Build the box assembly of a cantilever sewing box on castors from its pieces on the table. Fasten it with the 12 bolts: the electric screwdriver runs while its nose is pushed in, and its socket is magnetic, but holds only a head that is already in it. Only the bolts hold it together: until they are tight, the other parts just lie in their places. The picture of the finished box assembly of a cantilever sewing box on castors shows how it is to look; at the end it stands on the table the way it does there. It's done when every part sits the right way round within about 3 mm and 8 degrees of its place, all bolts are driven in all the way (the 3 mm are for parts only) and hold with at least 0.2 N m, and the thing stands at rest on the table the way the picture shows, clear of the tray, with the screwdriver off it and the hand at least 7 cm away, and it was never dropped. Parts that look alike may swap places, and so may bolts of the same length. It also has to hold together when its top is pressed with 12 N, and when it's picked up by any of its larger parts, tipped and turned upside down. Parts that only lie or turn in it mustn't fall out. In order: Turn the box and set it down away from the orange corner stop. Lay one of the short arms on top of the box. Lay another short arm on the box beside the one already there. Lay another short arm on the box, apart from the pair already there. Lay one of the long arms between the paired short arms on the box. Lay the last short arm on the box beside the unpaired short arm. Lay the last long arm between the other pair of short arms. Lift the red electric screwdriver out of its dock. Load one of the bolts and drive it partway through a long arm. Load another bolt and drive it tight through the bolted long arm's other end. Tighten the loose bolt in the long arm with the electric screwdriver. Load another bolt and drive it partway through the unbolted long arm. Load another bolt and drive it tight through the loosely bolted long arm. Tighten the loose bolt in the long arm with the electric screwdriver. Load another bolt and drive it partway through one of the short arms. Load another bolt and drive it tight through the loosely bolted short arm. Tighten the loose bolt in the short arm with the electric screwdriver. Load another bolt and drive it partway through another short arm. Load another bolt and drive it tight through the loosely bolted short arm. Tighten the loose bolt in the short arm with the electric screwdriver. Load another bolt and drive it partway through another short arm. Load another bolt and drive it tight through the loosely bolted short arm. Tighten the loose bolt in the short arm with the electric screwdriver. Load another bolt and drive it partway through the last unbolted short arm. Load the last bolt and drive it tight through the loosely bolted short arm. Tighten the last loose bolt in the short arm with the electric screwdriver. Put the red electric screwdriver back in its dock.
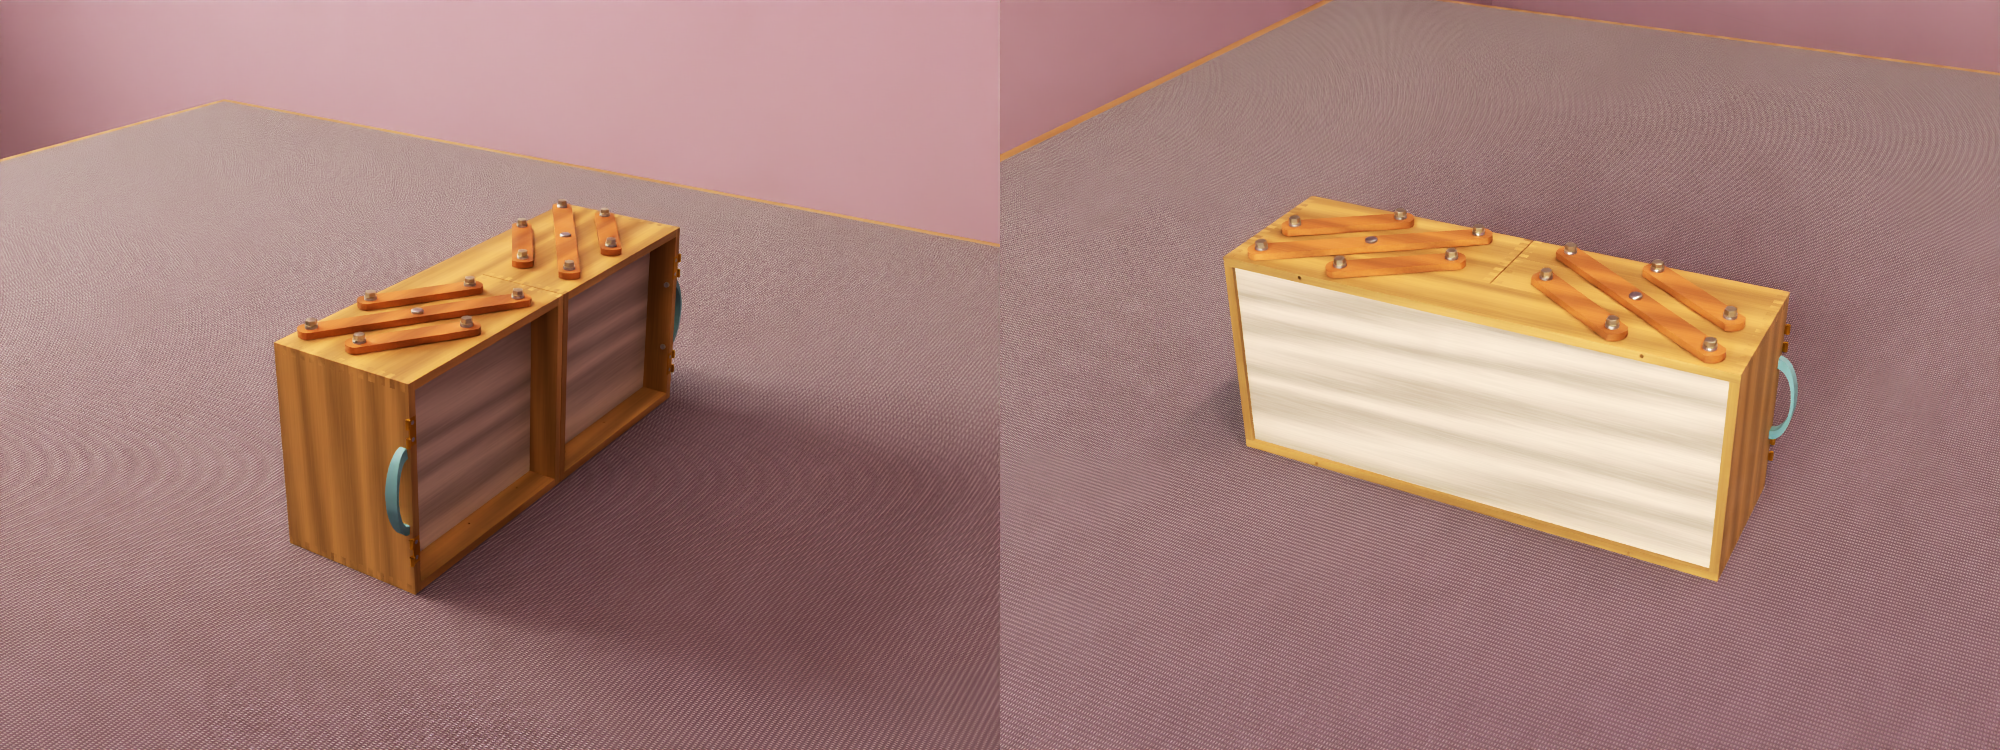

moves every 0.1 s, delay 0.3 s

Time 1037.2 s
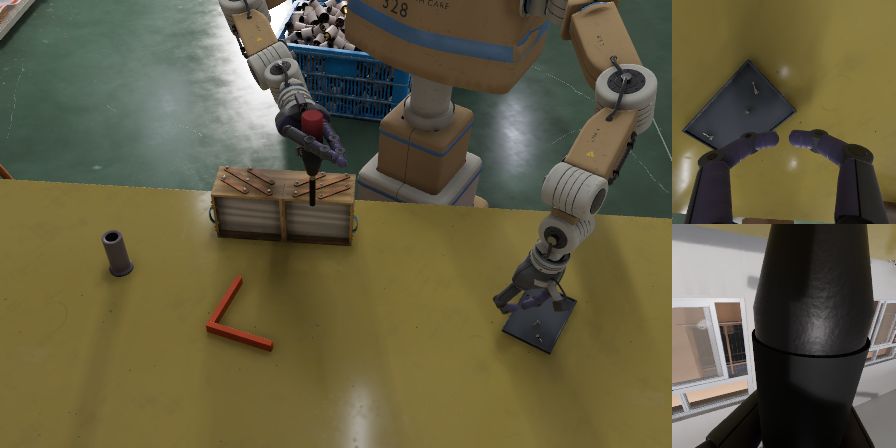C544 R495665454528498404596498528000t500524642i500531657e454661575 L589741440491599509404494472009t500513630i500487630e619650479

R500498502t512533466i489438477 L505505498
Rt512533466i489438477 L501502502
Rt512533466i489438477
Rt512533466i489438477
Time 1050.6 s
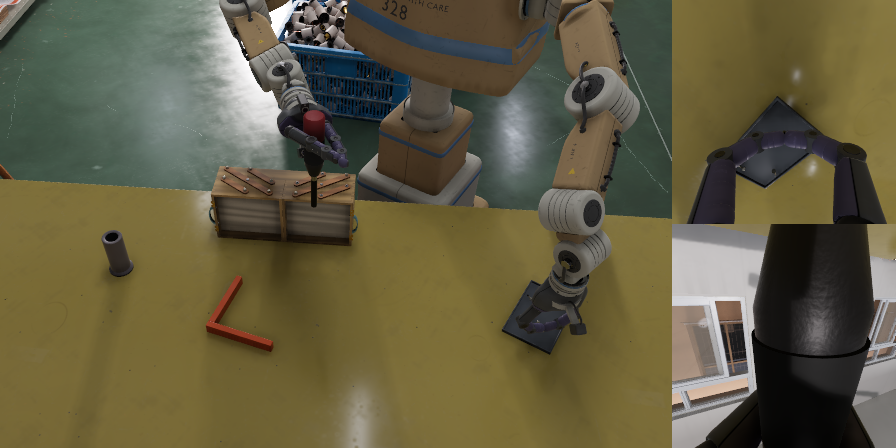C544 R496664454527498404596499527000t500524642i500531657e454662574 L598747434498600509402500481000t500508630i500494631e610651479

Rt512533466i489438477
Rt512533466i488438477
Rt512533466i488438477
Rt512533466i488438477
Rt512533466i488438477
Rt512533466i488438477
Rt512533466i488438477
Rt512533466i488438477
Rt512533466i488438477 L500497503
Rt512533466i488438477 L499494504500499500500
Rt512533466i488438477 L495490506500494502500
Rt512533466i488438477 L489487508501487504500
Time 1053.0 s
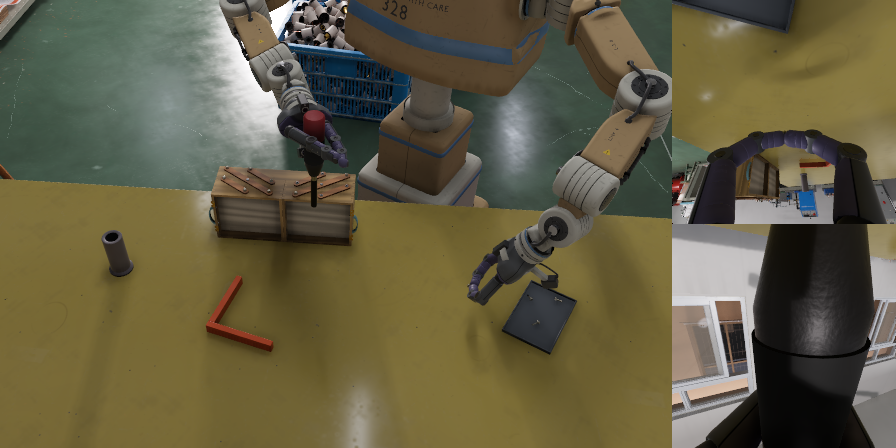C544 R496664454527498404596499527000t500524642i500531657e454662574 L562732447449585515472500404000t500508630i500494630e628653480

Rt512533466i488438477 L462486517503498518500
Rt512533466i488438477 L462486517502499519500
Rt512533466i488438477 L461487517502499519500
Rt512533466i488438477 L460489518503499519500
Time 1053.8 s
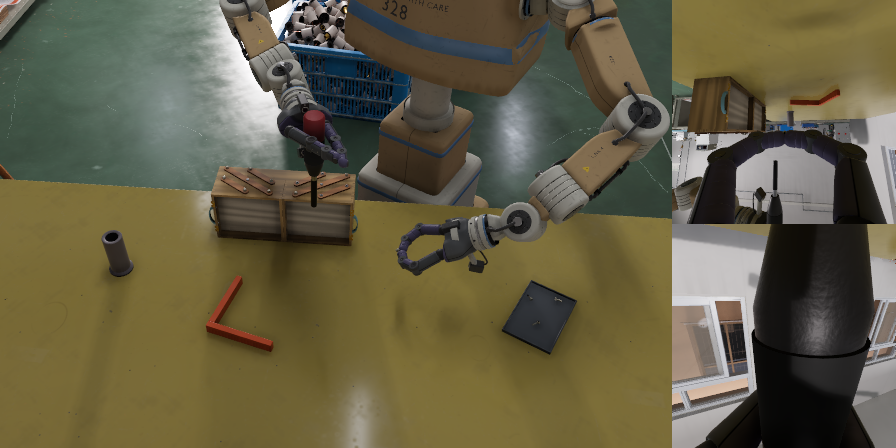C544 R496664454527498404596499527000t500524642i500531657e454662574 L528721459414548517482502402000t500508630i500494630e630668485

Rt512533466i488438477 L461487520502498518500
Rt512533466i488438477 L463488518502498518500
Rt512533466i488438477 L464489516502498516500
Rt512533466i488438477 L467491513502499513500
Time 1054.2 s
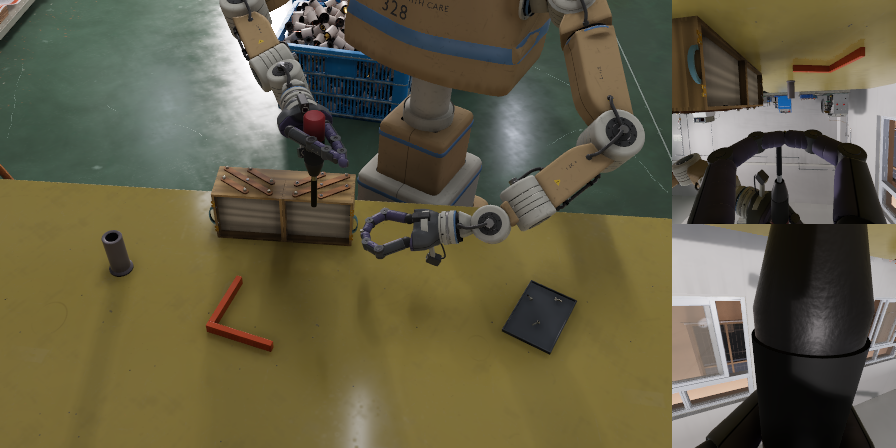C544 R496664454527498404596499527000t500524642i500531657e454662574 L511715466404524516484501401000t500508630i500494630e624678488

Rt512533466i488438477 L473494511501499508500
Rt512533466i488438477 L479495508501499504500
Rt512533466i488438477 L486496505500499502500
Rt512533466i488438477 L492497503
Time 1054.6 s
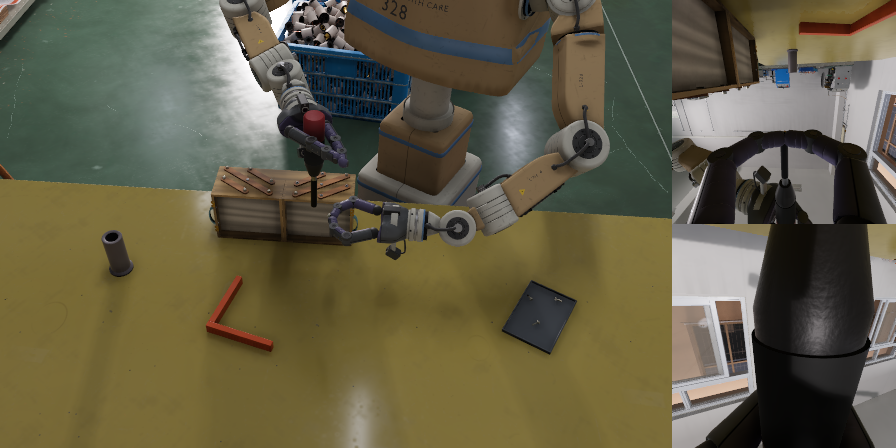C544 R496664454527498404596498527000t500524642i500531657e455662574 L497711471401503515485500401000t500508630i500494630e612686493

Rt512533466i488438477 L496498502
Rt512533466i488438477
Rt512533466i488438477
Rt512533466i488438477
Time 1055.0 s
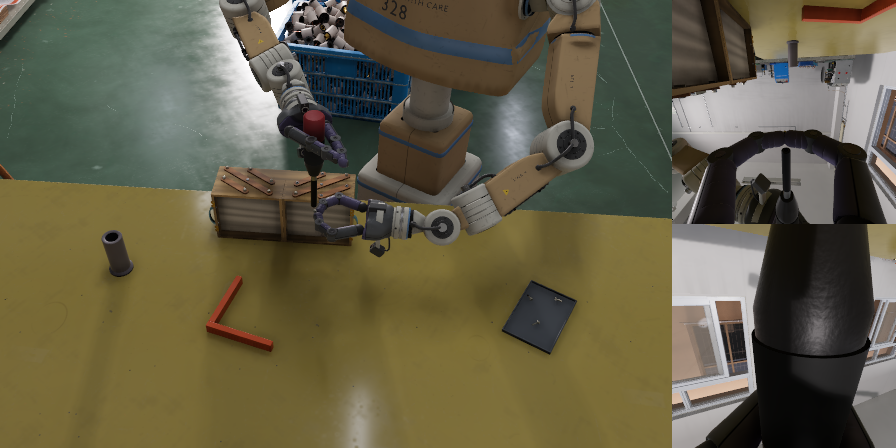C544 R496664454527498404596498527000t500524642i500531657e455662574 L491711472401500514486500401000t500508630i500494630e606688495

Rt512533466i488438477
Rt512533466i488438477
Rt512533466i488438477
Rt512533466i488438477
Rt512533466i488438477
Rt512533466i488438477
Rt512533466i488438477
Rt512533466i488438477
Rt512533466i488438477
Rt512533466i488438477
Rt512533466i488438477
Rt512533466i488438477
Rt512533466i488438477
Rt512533466i488438477
Rt512533466i488438477
Rt512533466i488438477
Rt512533466i488438477
Rt512533466i488438477
Rt512533466i488438477
Rt512533466i488438477
Rt512533466i488438477
Rt512533466i488438477
Rt512533466i488438477
Rt512533466i488438477
Rt512533466i488438477
Rt512533466i488438477
Rt512533466i488438477
Rt512533466i488438477
Rt512533466i488438477
Rt512533466i488438477
Rt512533466i488438477
Rt512533466i488438477
Rt512533466i488438477
Rt512533466i488438477
Rt512533466i488438477
Rt512533466i488438477
Rt512533466i488438477
Rt512533466i488438477
Rt512533466i488438477
Rt512533466i488438477
R500498502t512533466i488438477
R498500502501503500500t512533466i488438477
R497501502501506500500t512533466i488438477
R497502501501508500500t512533466i488438477
R497502501500508500500t512533466i488438477
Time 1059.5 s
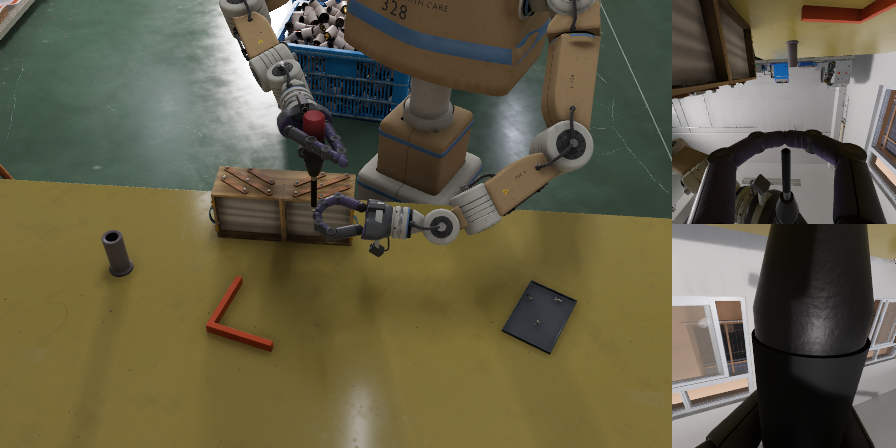C544 R495664454527498404596498527000t500524642i500531657e455662574 L491711472401500514486500401000t500508630i500494630e606688495

R498502501500506500500t512533466i488438477
R498500501501504500500t512533466i488438477
R498499501501503500500t512533466i488438477
Rt512533466i488438477
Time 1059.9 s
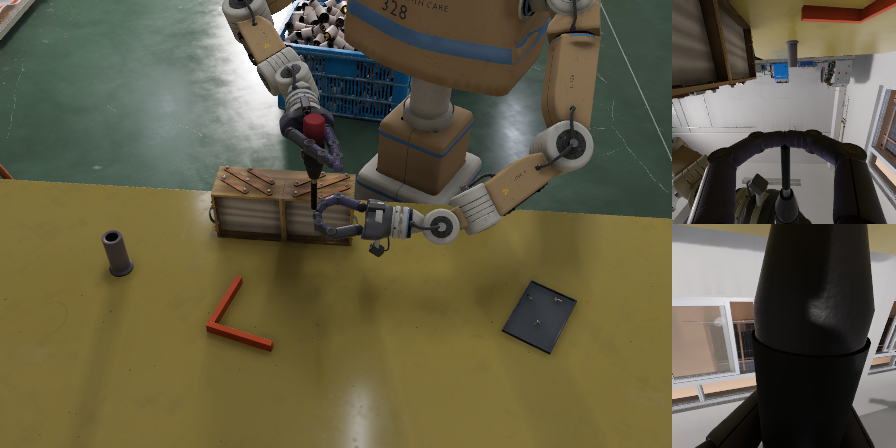C544 R494666454517497401599498517000t500524642i500531657e456664574 L491711472401500514486500401000t500508630i500494630e606688495

Rt512533466i488438477
Rt512533466i488438477
Rt512533466i488438477
Rt512533466i488438477
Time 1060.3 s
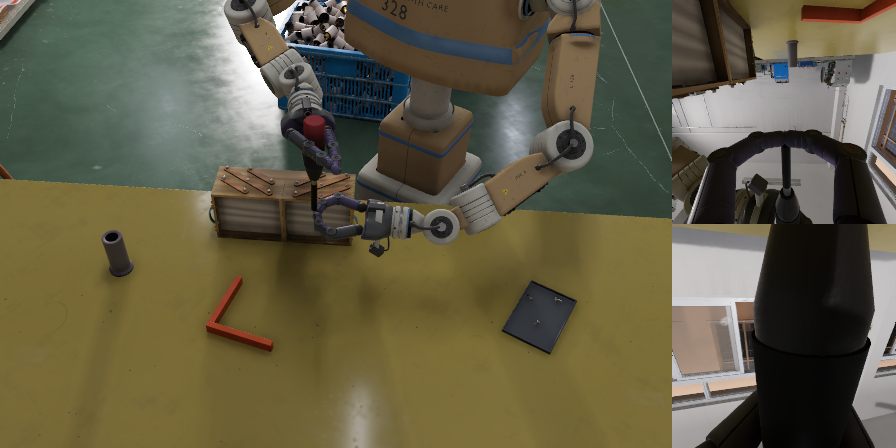C544 R493667453513498401599498513000t500524642i500531657e457665574 L491711472401500514486500401000t500508630i500494630e606688495

Rt512533466i488438477
Rt512533466i488438477
Rt512533466i488438477
Rt513533466i488438477
Rt513533466i488438477
Rt513533466i488438477
Rt513533466i488438477
Rt513533466i488438477
Rt513533466i488438477
Rt513533466i488438477
Rt513533466i488438477
Rt513533466i488438477
Rt513533466i488438477
Rt513533466i488438477
Rt513533466i488438477
Rt513533466i488438477
Rt513533466i488438477
R500498502t513533466i488438477
R500499503t513533466i488438477
Rt513533466i488438477
R500500502t513533466i488438477
R501500502501498500500t513533466i488438477
R502499502501497500500t513533466i488438477
R502498502501496500500t513533466i488438477
R502499502500496500500t513533466i488438477
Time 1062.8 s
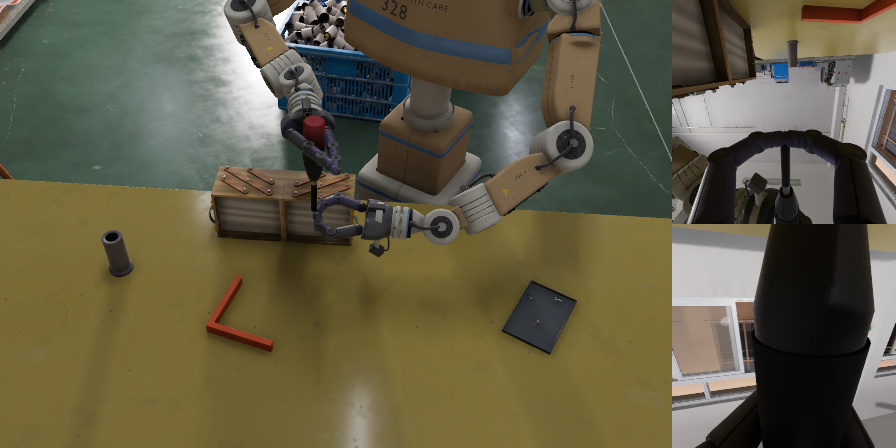C544 R493667454514498401599498514000t500524642i500531657e457665574 L491711472401500514486500401000t500508630i500494630e606688495

Rt513533466i488438477
R499499502501500500500t513533466i488438477
R498498501501503500500t513533466i488438477
R497498501501506500500t513533466i488438477
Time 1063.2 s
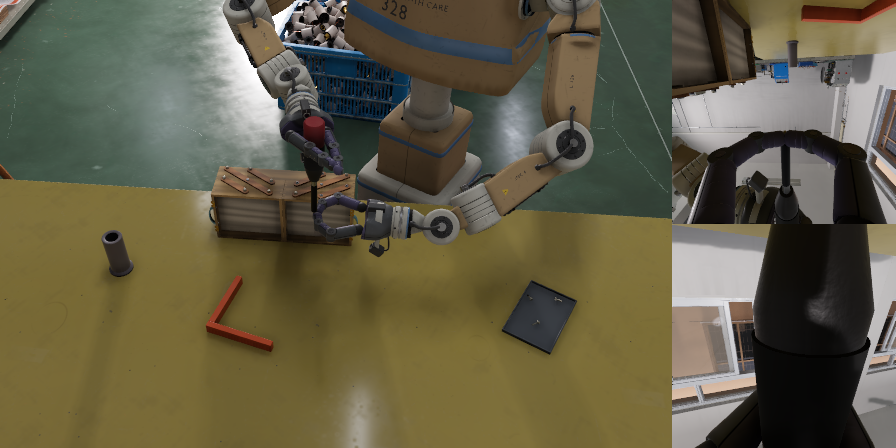C544 R494668454519497402598498519000t500524642i500531657e456665574 L491711472401500514486500401000t500508630i500494630e606688495

R497498501501507500500t513533466i488438477
R497497501500506500500t513533466i488438477
R498498502500505500500t513533466i488438477
Rt513533466i488438477
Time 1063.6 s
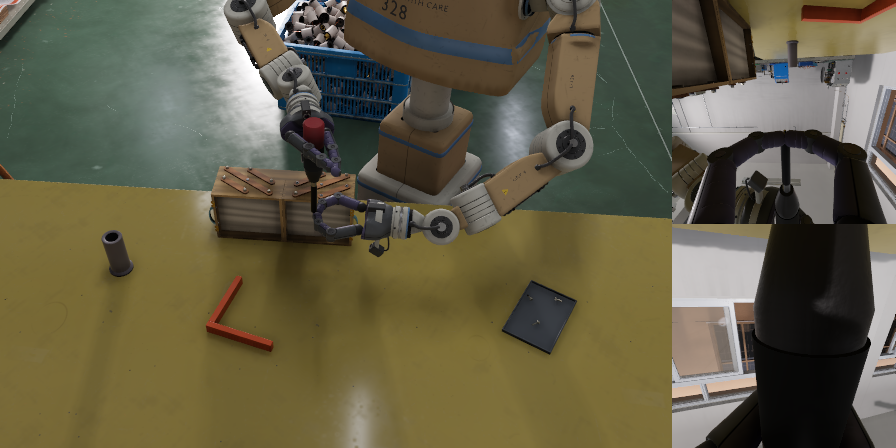C544 R493668453514498401599498514000t500524642i500531657e457666574 L491711472401500514486500401000t500508630i500494630e606688495

R501498503501500500500t513533466i488438477 Lt500498499
R501498502501498500500t513533466i488438477
R501498502501496500500t513533466i488438477
R501498502500496500500t513533466i488438477
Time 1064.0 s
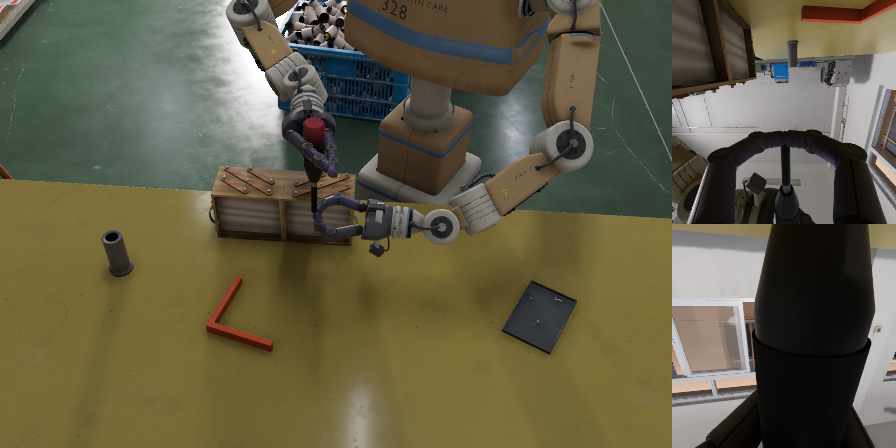C544 R492668453508498400600498508000t500524642i500531657e458667574 L491711472401500514486500401000t500508630i500494630e606688495

R501498502500497500500t513533466i488438477
Rt513533466i488438477
Rt513533466i488438477
R501497501t513533466i488438477
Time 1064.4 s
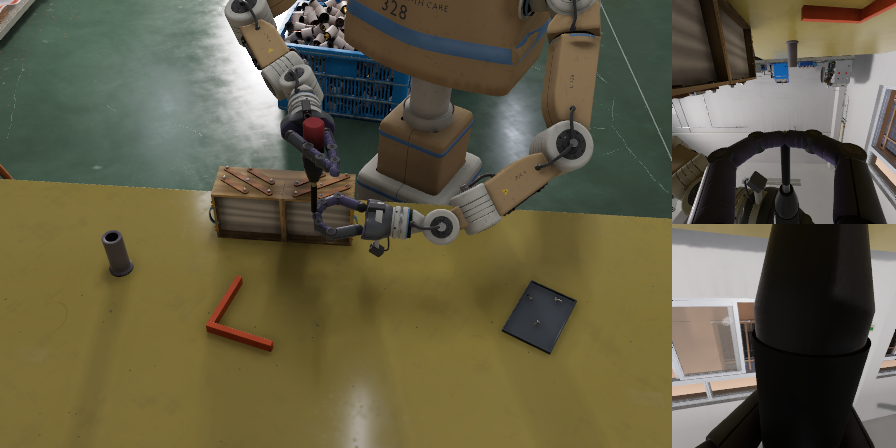C544 R493668454513497401599498513000t500524642i500531657e457666574 L491711472401500514486500401000t500508630i500494630e606688495

R501496501t513533466i488438477
R500493502t513533466i488438477
R500490502t513533466i488438477 L500498502
R500489502t513533466i488438477e498490498
R500490502t513533466i488438477
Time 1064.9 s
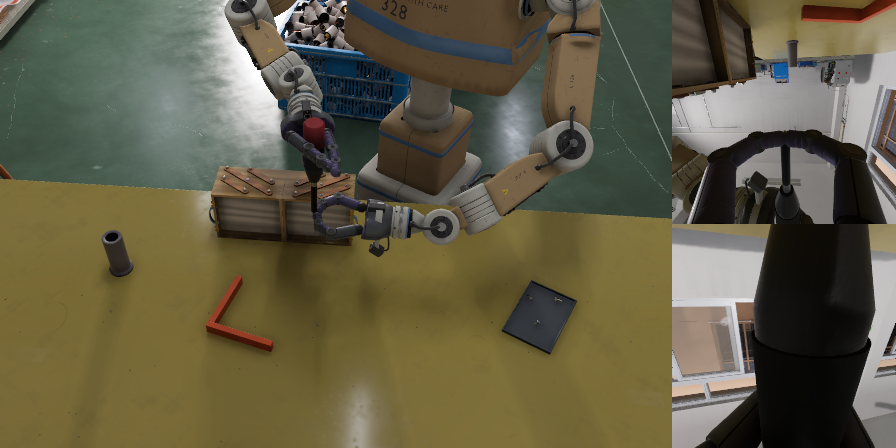C544 R493668453513498401599498513000t500524642i500531657e457666574 L491710472401500514486500401000t500508630i500494630e606688495

R500493502t513533466i488438477 Li500502499
R500496502t513533466i488438477 L500499501i500502499
Rt513533466i488438477
Rt513533466i488438477
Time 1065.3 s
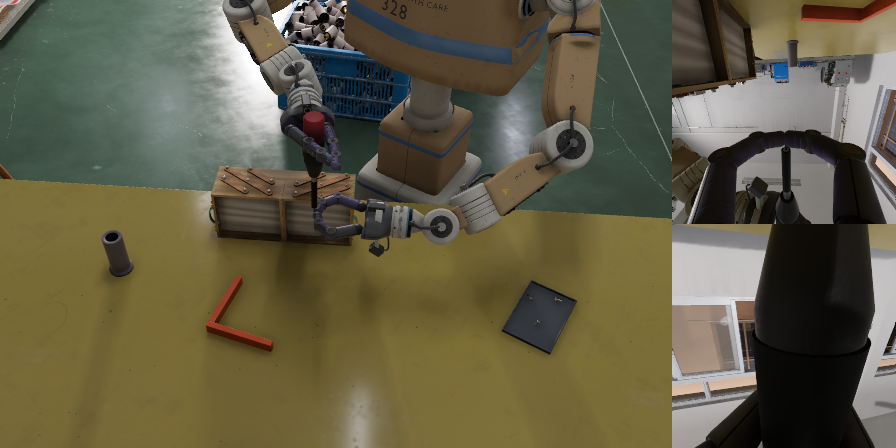C544 R493665453513497401599498513000t500524642i500531657e456663574 L491710472401500514486500401000t500507629i500495630e606687495

Rt513533466i488438477
Rt513533466i488438477
Rt513533466i488438477
Rt513533466i488438477
